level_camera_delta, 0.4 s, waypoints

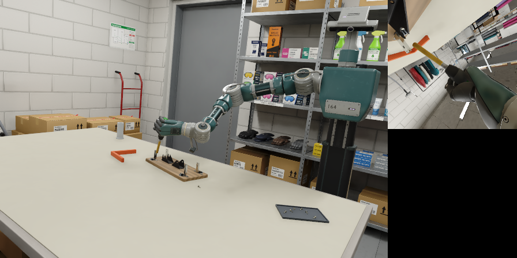R -152 224 1339, -69 -27 67, -73 23 -65, 0, tips 35 64 102, 20 38 67, 6 37 66, -10 35 60, -22 33 58. Base. Camera 420, 2 18 98, 100 -9 0

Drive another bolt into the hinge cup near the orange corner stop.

R531475465497484492500t499501499i501508488m500508494r499511495l500507492 B500500500
